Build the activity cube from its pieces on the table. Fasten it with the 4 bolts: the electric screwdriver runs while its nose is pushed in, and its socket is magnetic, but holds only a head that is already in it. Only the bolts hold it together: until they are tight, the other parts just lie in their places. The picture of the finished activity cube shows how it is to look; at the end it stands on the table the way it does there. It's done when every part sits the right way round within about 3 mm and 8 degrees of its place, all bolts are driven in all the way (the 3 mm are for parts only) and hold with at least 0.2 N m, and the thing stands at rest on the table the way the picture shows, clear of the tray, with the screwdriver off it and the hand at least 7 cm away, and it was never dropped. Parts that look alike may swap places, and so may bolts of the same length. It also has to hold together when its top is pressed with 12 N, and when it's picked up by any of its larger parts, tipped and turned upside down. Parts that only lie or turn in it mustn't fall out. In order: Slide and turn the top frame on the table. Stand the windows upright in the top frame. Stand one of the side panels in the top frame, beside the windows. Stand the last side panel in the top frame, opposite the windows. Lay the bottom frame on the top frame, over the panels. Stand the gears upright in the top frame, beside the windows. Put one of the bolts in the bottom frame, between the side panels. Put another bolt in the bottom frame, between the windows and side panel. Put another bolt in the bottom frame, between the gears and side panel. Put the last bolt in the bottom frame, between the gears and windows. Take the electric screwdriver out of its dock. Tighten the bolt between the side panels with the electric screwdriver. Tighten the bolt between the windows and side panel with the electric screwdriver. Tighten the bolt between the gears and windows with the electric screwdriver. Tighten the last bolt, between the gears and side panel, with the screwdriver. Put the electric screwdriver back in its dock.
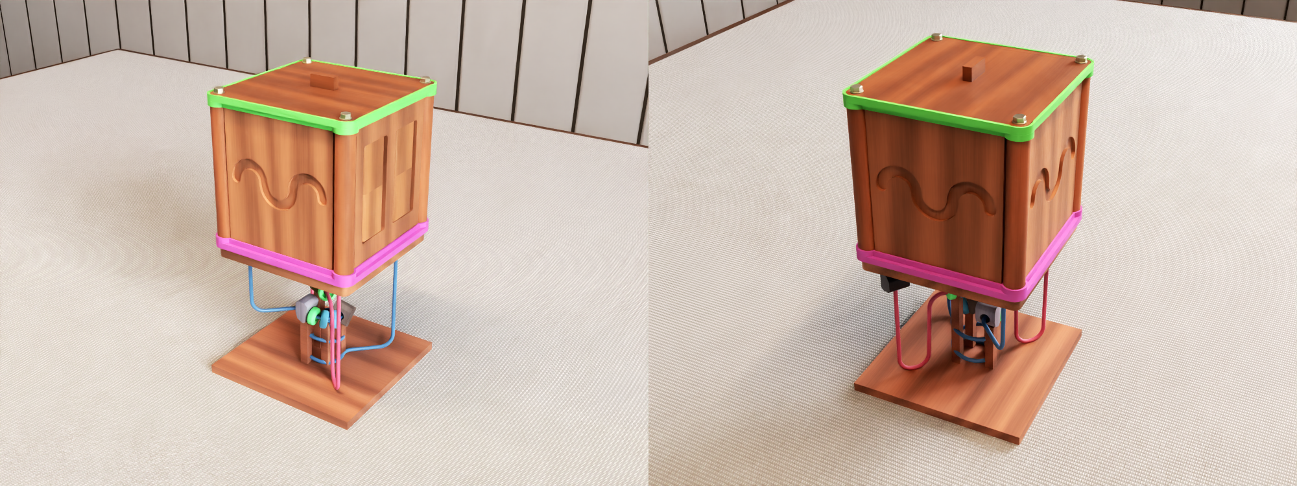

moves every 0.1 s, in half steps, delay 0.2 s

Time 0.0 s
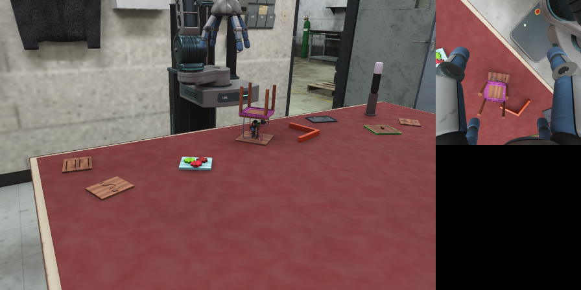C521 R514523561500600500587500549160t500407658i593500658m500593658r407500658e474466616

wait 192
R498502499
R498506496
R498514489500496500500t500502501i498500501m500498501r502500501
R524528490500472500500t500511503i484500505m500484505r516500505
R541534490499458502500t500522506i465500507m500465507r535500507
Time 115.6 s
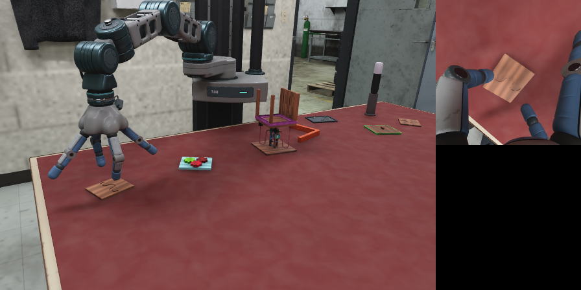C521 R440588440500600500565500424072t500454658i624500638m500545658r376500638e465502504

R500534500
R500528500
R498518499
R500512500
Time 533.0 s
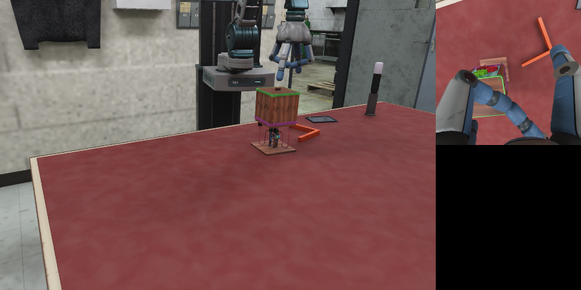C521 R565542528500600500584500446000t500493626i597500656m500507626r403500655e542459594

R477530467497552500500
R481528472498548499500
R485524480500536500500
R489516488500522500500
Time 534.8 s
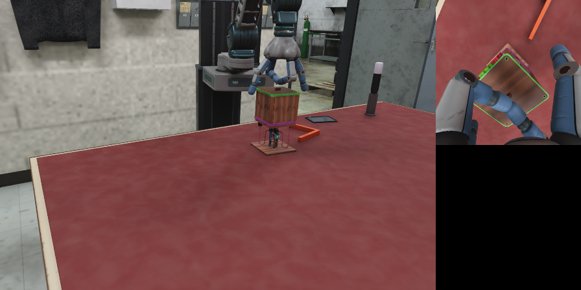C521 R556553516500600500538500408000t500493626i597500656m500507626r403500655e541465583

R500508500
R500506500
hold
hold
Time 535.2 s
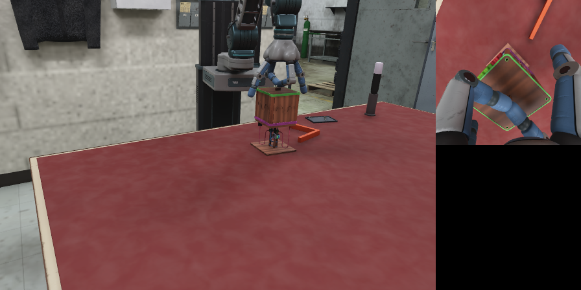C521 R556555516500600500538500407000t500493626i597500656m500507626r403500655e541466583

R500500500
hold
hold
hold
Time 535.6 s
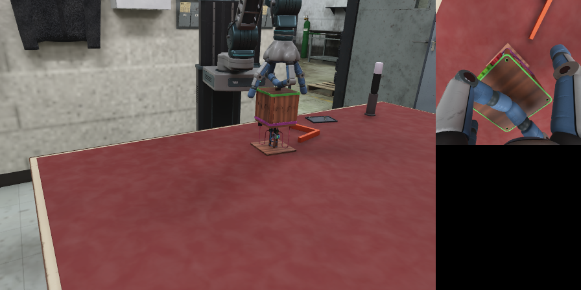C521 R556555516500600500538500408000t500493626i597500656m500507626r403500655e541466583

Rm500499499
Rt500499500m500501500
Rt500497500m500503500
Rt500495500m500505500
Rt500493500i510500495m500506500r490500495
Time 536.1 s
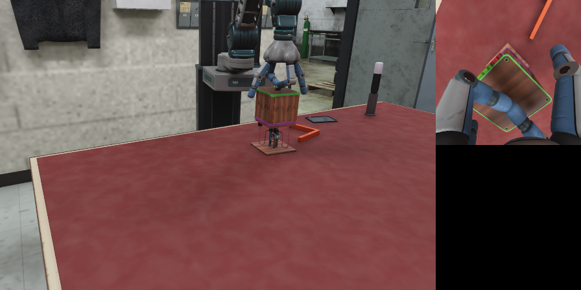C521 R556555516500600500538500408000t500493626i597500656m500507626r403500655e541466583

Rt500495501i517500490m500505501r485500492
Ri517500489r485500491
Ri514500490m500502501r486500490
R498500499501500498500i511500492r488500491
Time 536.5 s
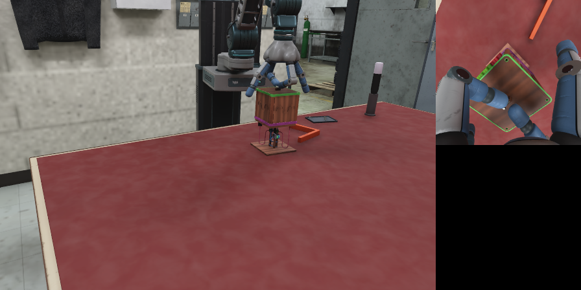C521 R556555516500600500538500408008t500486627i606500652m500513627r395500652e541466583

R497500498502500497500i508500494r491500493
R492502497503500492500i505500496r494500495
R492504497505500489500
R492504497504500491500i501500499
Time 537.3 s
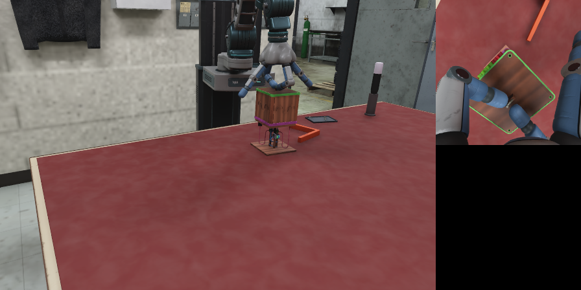C521 R554556515507600503538500408010t500486627i624500639m500515627r376500638e537467580

R500502500
hold
hold
hold
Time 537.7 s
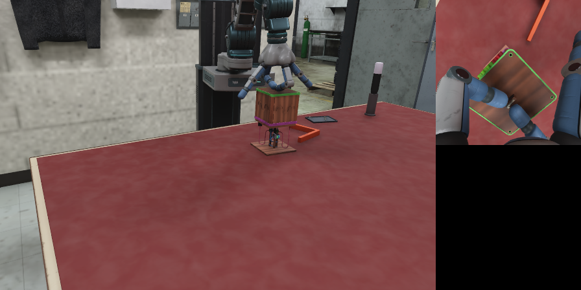C521 R554557515508600503538500408010t500486627i624500638m500515627r376500638e537468579

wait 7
R500500503503500500500
R500500503506500499500
Rt500501499i498500502m500498498r503500503
Ri496500503r506500505
Ri495500504m500498499r506500505
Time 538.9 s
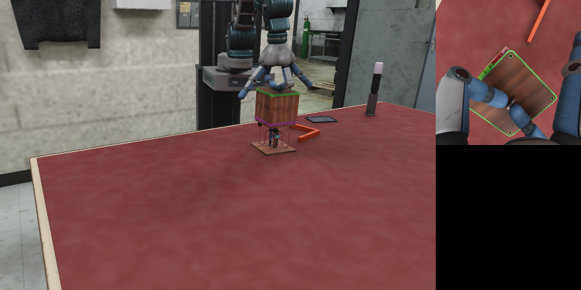C521 R554557515508600505538501408010t500486627i624500638m500515627r376500638e537468579

Ri495500504r505500504
Ri493500505r506500504
Rr506500504
Rt500501500i495500504
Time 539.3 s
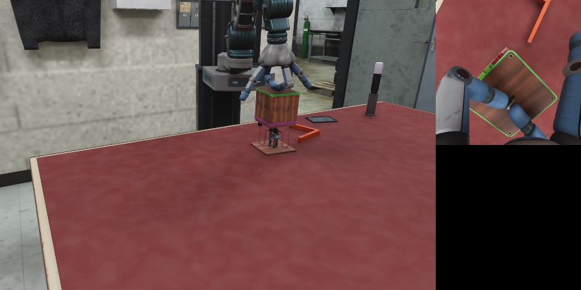C521 R554557515508600506538502408007t500486626i619500642m500513626r382500643e537468578

Ri497500503r502500502
hold
Rm500499500
Ri503500498
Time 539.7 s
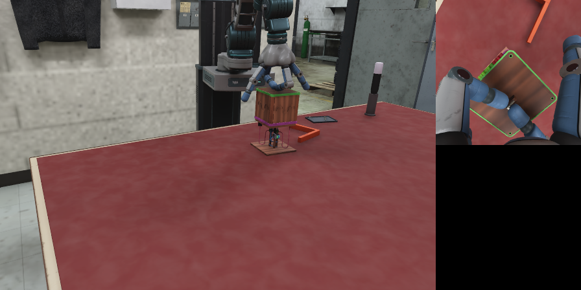C521 R554557515508600506538502408006t500487626i613500647m500513626r388500647e537468578

Ri504500497
Ri504500497r499500499
hold
hold
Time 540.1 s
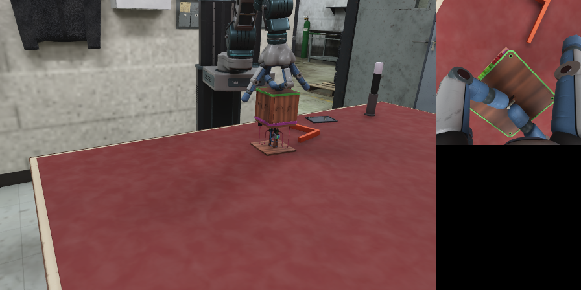C521 R554557515508600506538502408006t500487626i614500647m500512626r388500648e537468578

Rr501500501
Rr501500501
Ri502500498r498500499
Rt500499501i505500495m500502501r493500494
Rt500498501i506500495m500503501r491500493
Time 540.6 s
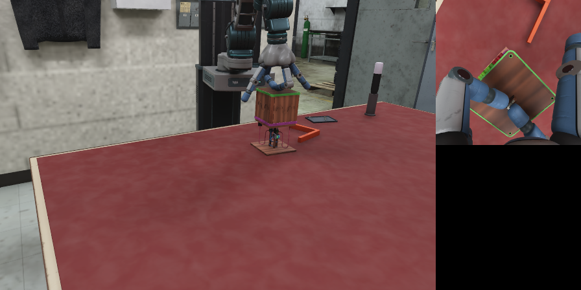C521 R554557515508600506538502408006t500487626i616500645m500512626r388500648e537468578

Ri506500495r491500492
hold
hold
hold
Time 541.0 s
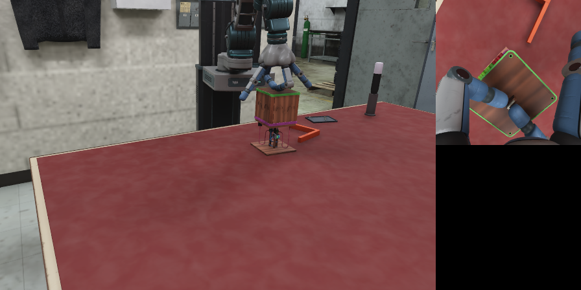C521 R554557515508600506538502408010t500486627i622500640m500514627r379500641e537468578

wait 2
R498500499497500500500
R498500499494500501500m500499500
R498498499t500501499i498500502m500498499r502500502
Ri496500504r504500503
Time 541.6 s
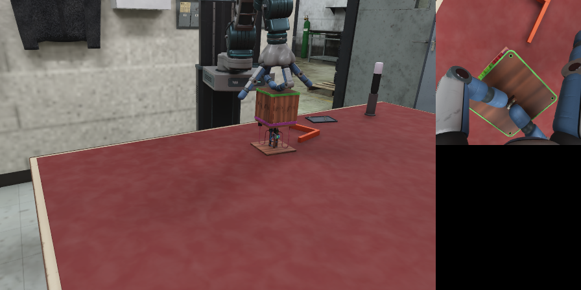C521 R554557515508600505538502408011t500485627i624500638m500515627r376500638e537468579

Rt500501499i495500504r505500504
Rt500501500i496500504r505500504
Ri496500503r507500505
Ri495500504r506500505
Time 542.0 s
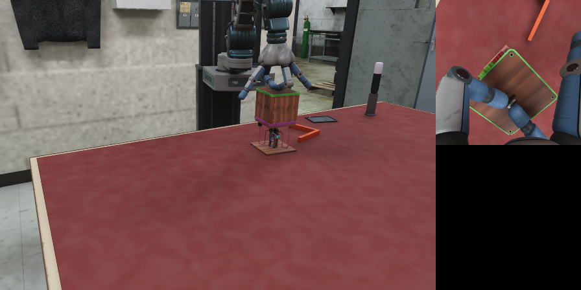C521 R554557515508600503538500408008t500486627i621500641m500513626r380500642e537467579

Rt500501500i497500503m500499500r505500504
Ri496500503
Ri498500501r502500501
Ri500500499r499500499
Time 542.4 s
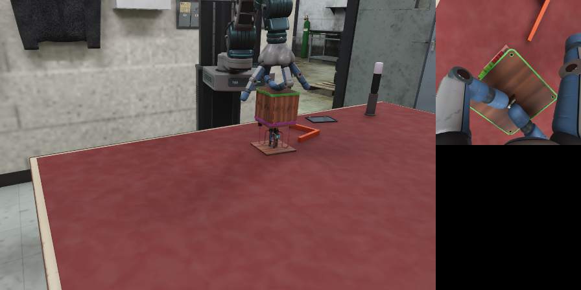C521 R554557515508600503538500408007t500487627i616500645m500513626r387500647e537467579

Rt500499500i506500495m500501500r493500495
Rt500498501i510500492m500502501r489500491
Rt500498501i508500494r490500492
Ri505500495m500502501
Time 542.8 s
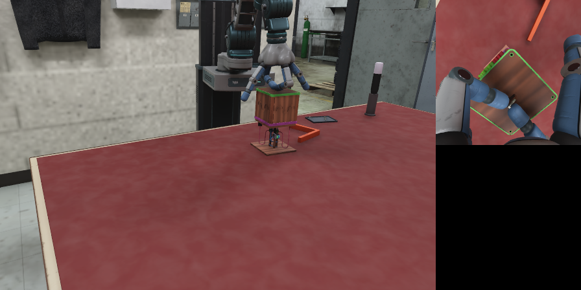C521 R554557515508600503538500408006t500487627i615500645m500513626r386500646e537467579

Rt500499500
hold
hold
hold
R500498500498500499500
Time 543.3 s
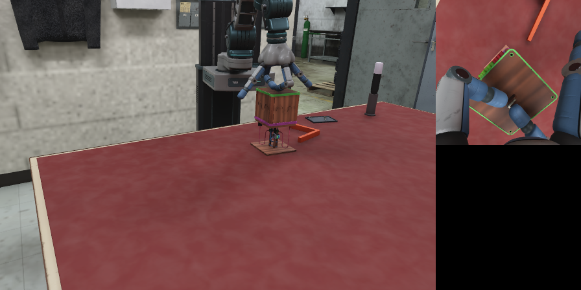C521 R554557515508600503538500408011t500485627i624500638m500515627r376500638e537467579

hold
Rt500501499i498500502m500498498r501500501
Ri496500504r504500503
Ri495500504r505500504
Ri496500504r505500505
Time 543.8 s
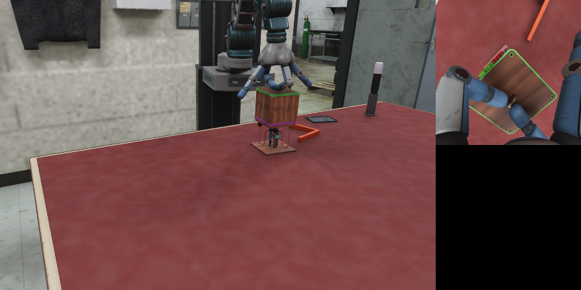C521 R554557515508600503538499408011t500485627i624500638m500515627r376500638e536467580

Ri496500503r507500505
Ri495500504r507500505
Rr504500503
Ri496500503r503500502
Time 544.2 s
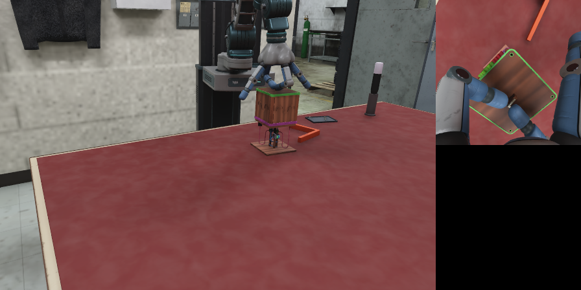C521 R554557515508600503538499408008t500486626i619500643m500513626r383500644e536467580

hold
hold
Ri498500501
hold
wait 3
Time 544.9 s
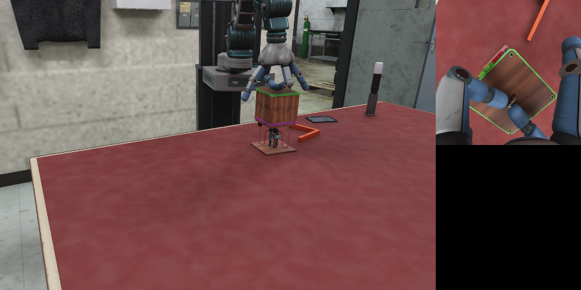C521 R554557515508600503538499408008t500486626i612500648m500513626r389500648e536467580

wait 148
R502500501499500502500t500499500i504500497m500501501r496500497
R502502501t500498501i509500493m500503502r491500493
Rt500497501i510500492m500504502r488500491
Ri508500494m500503501
Ri505500496
hold
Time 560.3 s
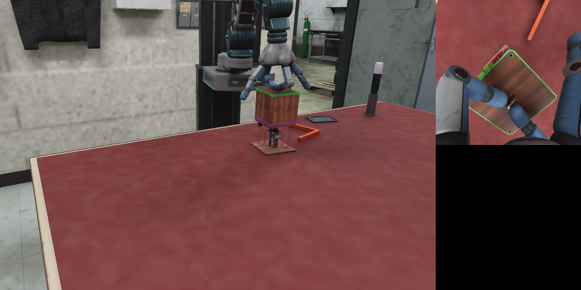C521 R554557515507600502538499408012t500484627i619500642m500515627r381500642e537467580

Ri501500499
hold
Rt500502500m500498500
Rt500505500m500495500
Rt500505500m500495500
Rt500501499i499500501m500498499
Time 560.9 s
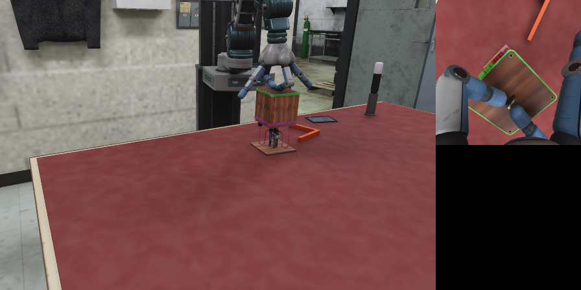C521 R554557515507600502538499408013t500484628i624500638m500516627r376500638e537467580

Rt500501499i497500503m500498498r503500503
Rt500501499i495500504m500498498r505500504
Ri495500504m500498499r505500504
Ri496500504r505500504
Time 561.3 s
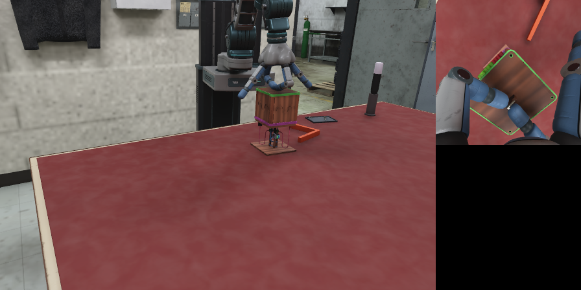C521 R554557515507600502538499408006t500487627i622500640m500512626r377500639e537467580

Ri493500505r507500505
hold
Ri497500502r505500504
Ri498500502
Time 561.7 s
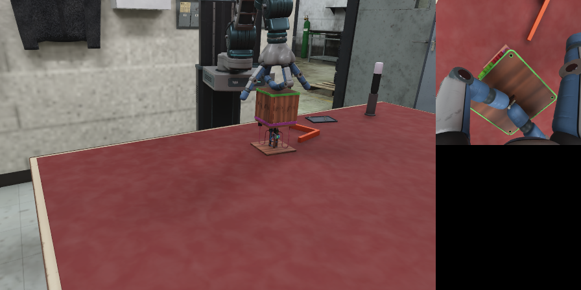C521 R554557515507600502538499408004t500488627i615500645m500511626r385500645e537467580

hold
Ri498500501
Ri503500498
Ri503500498
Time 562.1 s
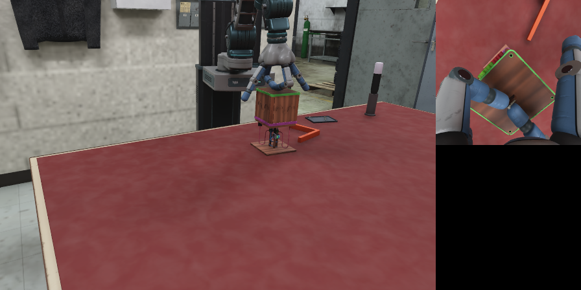C521 R554557515507600502538499408004t500488627i613500648m500511626r388500648e537467580

Ri500500499r500500499
Ri501500499
Ri500500499r501500500
Ri498500502
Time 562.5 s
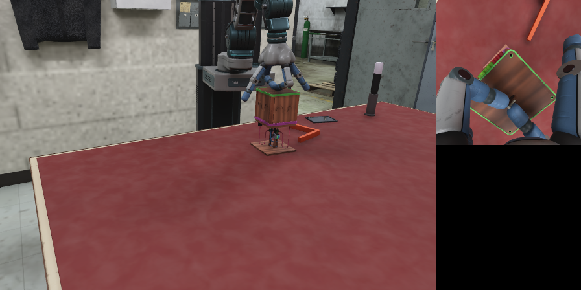C521 R554557515507600502538499408004t500488627i614500646m500511626r388500648e537467580

Ri497500502
hold
Ri499500500
hold
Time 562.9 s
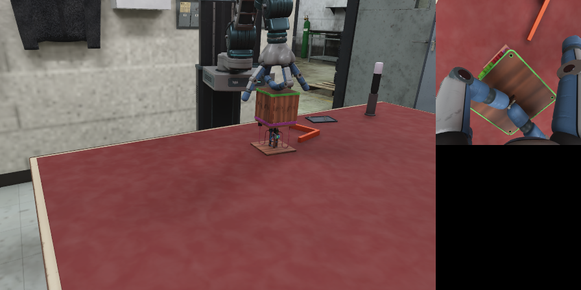C521 R554557515507600502538499408004t500488627i613500647m500511626r389500648e537467580

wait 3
Ri500500501
hold
hold
Ri502500498
Ri505500496
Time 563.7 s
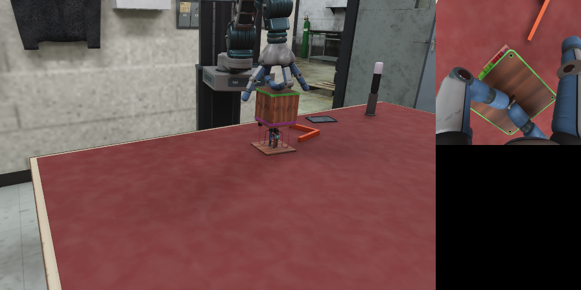C521 R554557515507600502538499408004t500488627i612500648m500511626r389500648e537467580

Ri503500497
Ri499500501
Ri496500503
hold
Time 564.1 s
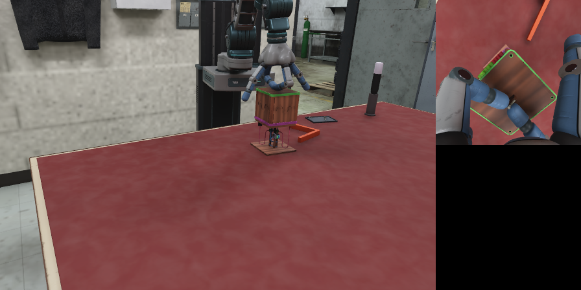C521 R554557515507600502538499408004t500488627i615500645m500511626r389500648e537467580

Ri500500499
Ri501500499
Ri499500500
hold
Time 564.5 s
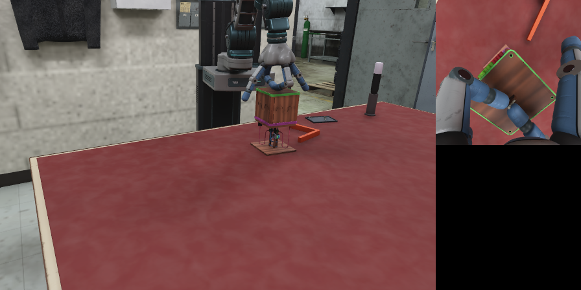C521 R554557515507600502538499408004t500488627i612500648m500511626r389500648e537467580

Ri499500501
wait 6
R500498500
R500494500
R500490500
R499486502500498500500
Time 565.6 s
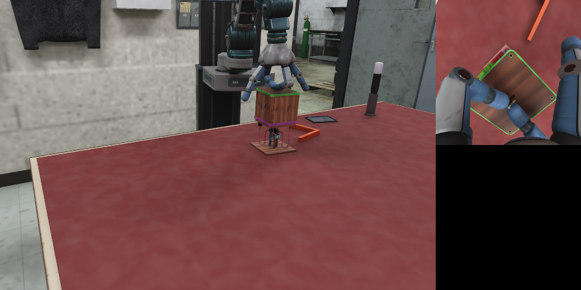C521 R554557515507600502538499408004t500488627i612500648m500511626r389500648e537467580

R496486499500492497500
R490488498498486496500
R482494497496478495500
R480498498496470492500
